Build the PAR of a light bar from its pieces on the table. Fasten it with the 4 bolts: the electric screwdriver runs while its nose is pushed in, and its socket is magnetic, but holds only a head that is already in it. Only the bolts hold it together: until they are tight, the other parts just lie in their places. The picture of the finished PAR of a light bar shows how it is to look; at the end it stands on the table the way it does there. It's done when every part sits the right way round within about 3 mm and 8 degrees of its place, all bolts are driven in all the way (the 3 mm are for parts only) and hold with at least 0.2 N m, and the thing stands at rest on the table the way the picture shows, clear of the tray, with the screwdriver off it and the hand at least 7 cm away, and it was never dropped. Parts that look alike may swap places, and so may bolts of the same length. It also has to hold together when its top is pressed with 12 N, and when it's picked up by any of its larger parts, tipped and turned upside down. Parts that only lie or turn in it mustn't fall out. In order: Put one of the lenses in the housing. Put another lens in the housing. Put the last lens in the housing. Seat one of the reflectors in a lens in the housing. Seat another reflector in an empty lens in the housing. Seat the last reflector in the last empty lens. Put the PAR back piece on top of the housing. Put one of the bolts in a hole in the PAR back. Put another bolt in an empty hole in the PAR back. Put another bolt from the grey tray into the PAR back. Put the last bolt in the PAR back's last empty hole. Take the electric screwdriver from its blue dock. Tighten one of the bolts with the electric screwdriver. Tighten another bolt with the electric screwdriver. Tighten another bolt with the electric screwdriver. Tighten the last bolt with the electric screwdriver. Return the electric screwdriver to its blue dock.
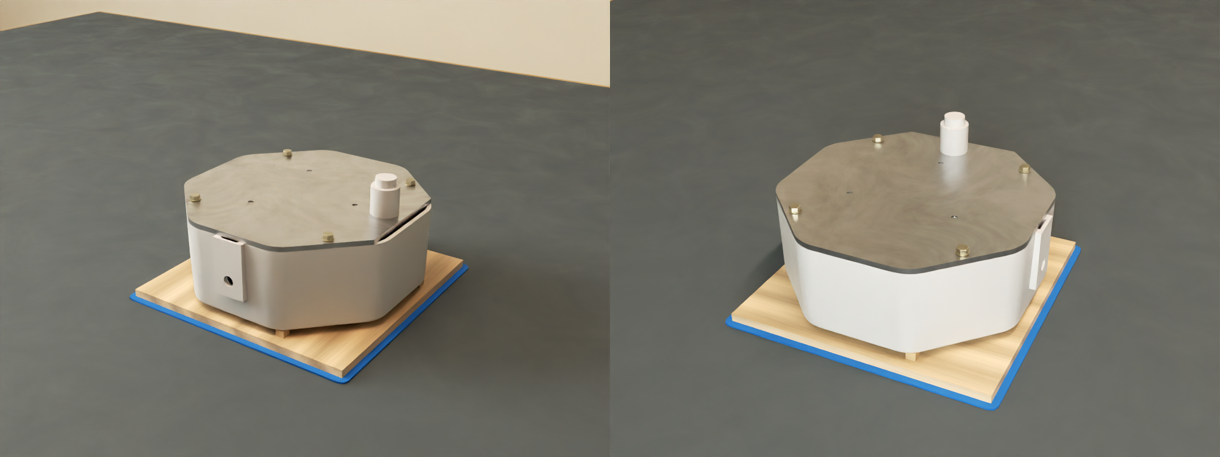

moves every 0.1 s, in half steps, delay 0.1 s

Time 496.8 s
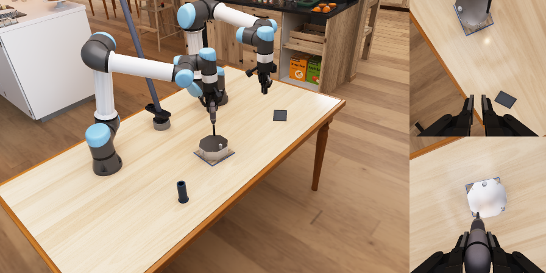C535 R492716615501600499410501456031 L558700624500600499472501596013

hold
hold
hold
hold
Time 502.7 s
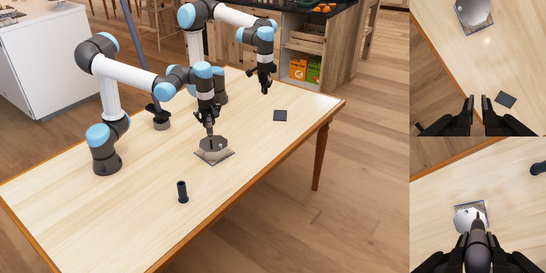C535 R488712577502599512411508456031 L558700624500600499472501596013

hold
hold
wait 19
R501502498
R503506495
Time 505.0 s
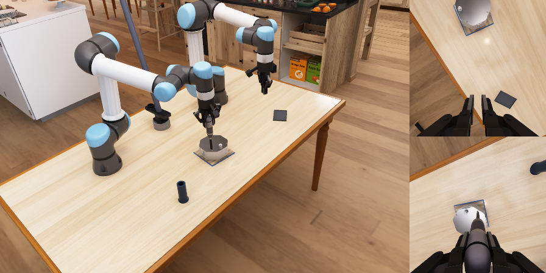C535 R488712577502599513411507456031 L558700624500600499472501596013

R502508492
R502506497
R500506500
R500506500
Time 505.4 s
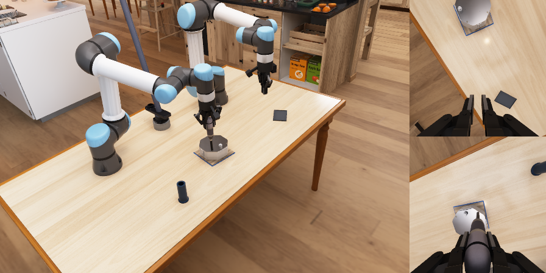C535 R488714576502599513411508456031 L558700624500600499472501596013

R500506500
R501506503
R500504504
R500504504
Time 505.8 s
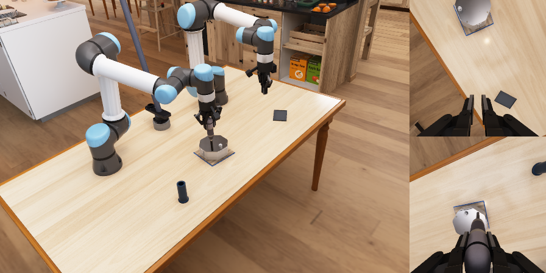C535 R489714576502599513411508456031 L558700624500600499472501596013

R500504504
R499504506
R498504508497500501500
R498504511496502500500
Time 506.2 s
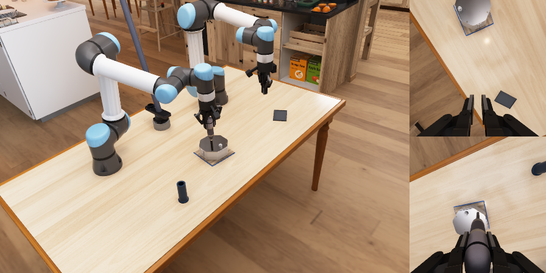C535 R489714577502599511411507456031 L558700624500600499472501596013

R499504513493502500500
R500504519489500503500
R501504522486500503500
R500506519487500502500
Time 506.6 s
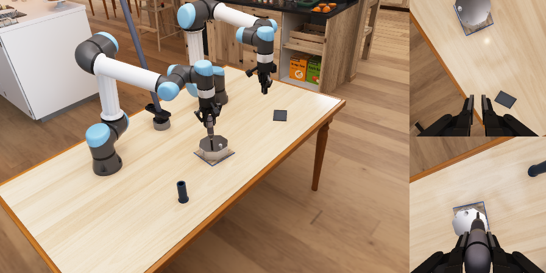C535 R489714580502600503410503456031 L558700624500600499472501596013

R500508512492500502500
hold
hold
hold
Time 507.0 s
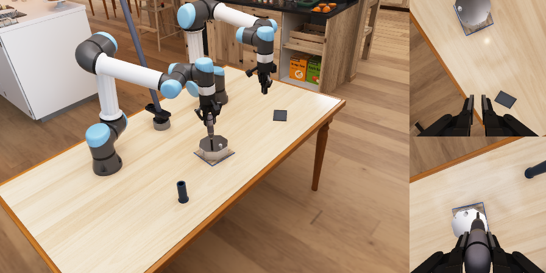C535 R489714582501600498410500456031 L558700624500600499472501596013

hold
hold
R498506499503500499500
R499510497
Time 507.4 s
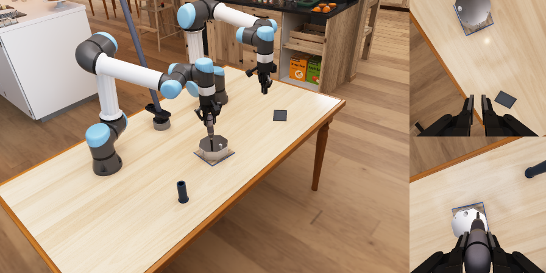C535 R489714582502600499410501456031 L558700624500600499472501596013

hold
R500508500
hold
R500510500
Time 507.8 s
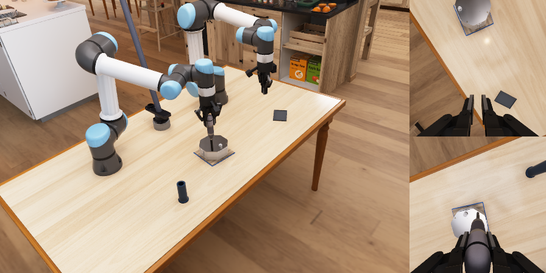C535 R489715582501600499410501456031 L558700624500600499472501596013

R500510500
hold
R499510502
hold
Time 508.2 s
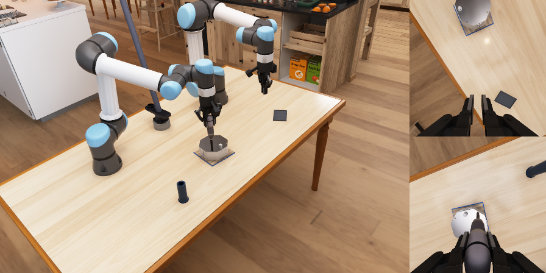C535 R489715582501600499410501456031 L558700624500600499472501596013

hold
R500510500
hold
hold
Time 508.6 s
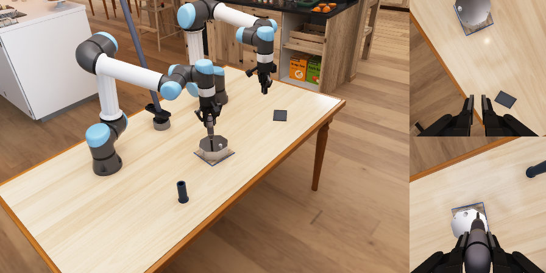C535 R489716582501600499410501456031 L558700624500600499472501596013

R498510499
hold
R500510500
hold
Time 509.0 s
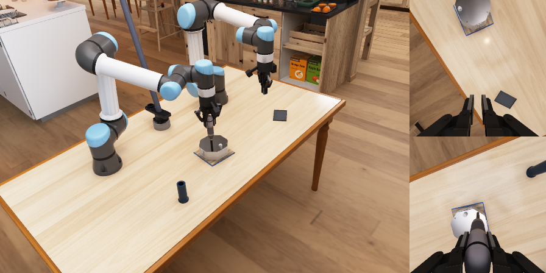C535 R489716582501600500410501456031 L558700624500600499472501596013

R499510502
hold
R500512500
hold
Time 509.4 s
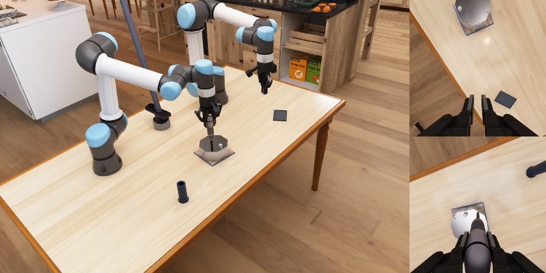C535 R489716582502600499410501456031 L558700624500600499472501596013

hold
hold
hold
hold
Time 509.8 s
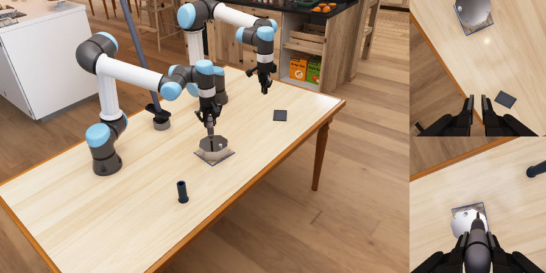C535 R489716582501600500410501456031 L558700624500600499472501596013

hold
hold
hold
hold
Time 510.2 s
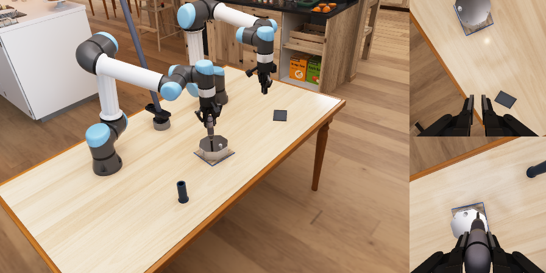C535 R489716582501600499410501456031 L558700624500600499472501596013

hold
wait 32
R497508501
R498498499
R498484496
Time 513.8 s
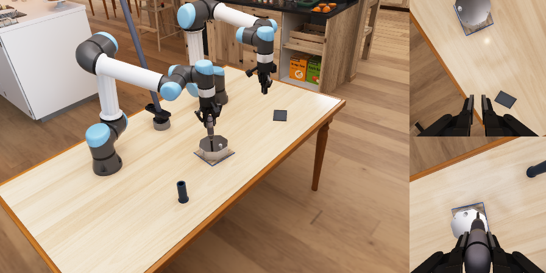C535 R489715582502600500410501456031 L558700624500600499472501596013

R493474489
R487462476
R475462452
R465470431
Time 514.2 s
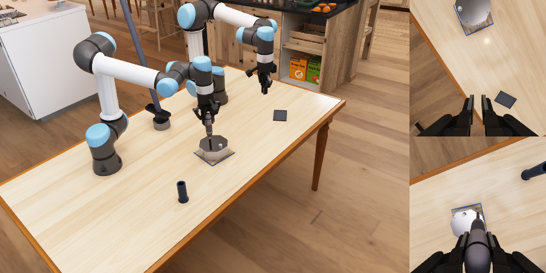C535 R486709576502600499410501456031 L558700624500600499472501596013

R456476419
R453480415
R451486411
R451490411
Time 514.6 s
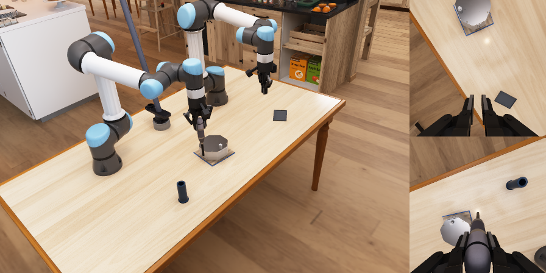C535 R477705560502600500410502456031 L558700624500600499472501596013

R450492413
R451492411
R453492412
R454494414
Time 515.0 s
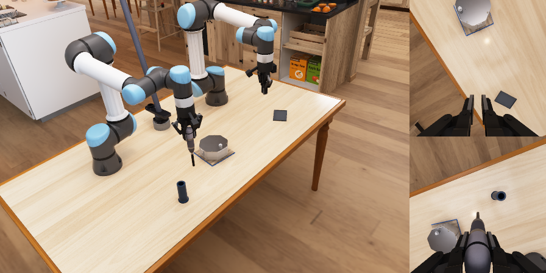C535 R465704538502600500410502456031 L558700624500600499472501596013

R453498415
R456504419
R466520437
R478534459
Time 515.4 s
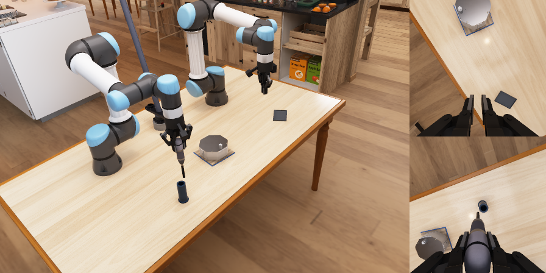C535 R456705521502600500410502456031 L558700624500600499472501596013

R491538480
R496538495
R500522500
hold
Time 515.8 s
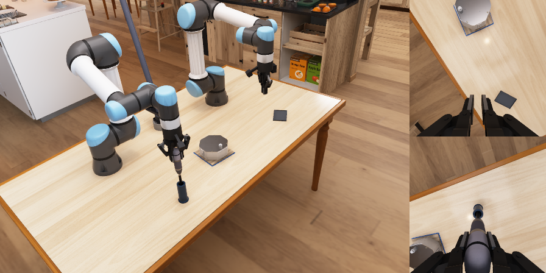C535 R454713518501600500410501456031 L558700624500600499472501596013

R500496500500498500500
R499498502
hold
hold
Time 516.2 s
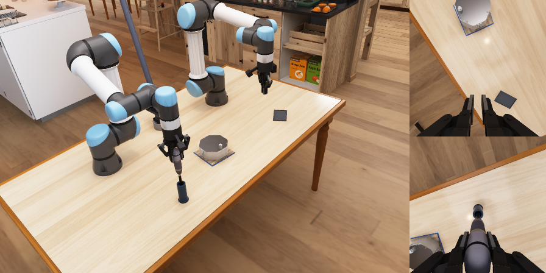C535 R454713518501600499411501455031 L558700624500600499472501596013

R501506498
R501520498497502501500
R501534498
R503546499
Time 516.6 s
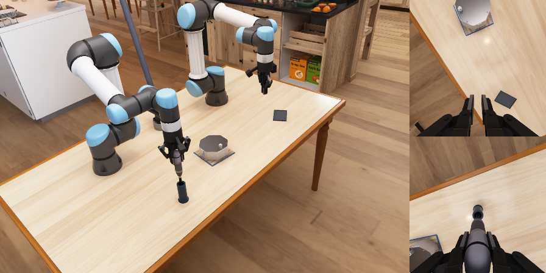C535 R455717518501600498410500456031 L558700624500600499472501596013

R500550500
R499548502
R500536500
R500524500
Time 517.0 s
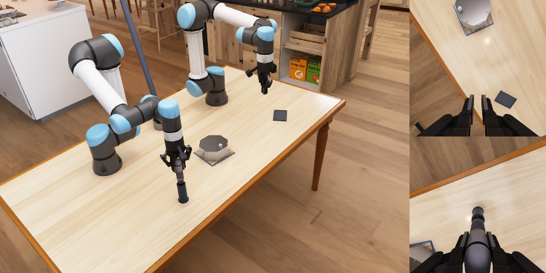C535 R455728518501600498410500456031 L558700624500600499472501596013

R500512500
hold
R500500500
hold
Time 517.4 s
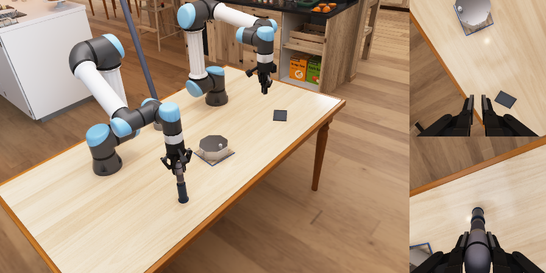C535 R455729518501600498410500456031 L558700624500600499472501596013

hold
R500500500500500500519
hold
hold
